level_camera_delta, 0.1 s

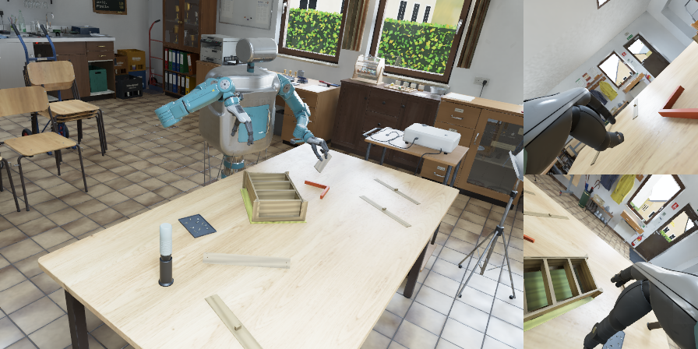R -34 530 1562, 0 100 0, 67 0 -74, 96, tips 15 -12 123, 21 106 124, 4 106 125. L 404 730 1944, 42 77 -48, -51 64 58, 10, tips 15 -29 125, 16 -64 125, 6 -44 74. Base. Camera 841, 4 40 91, 100 -10 0

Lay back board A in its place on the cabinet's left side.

R500500500t500500500i500500500m500500500 L500500500500500500501t500499499i500500500m500500500 B500496526
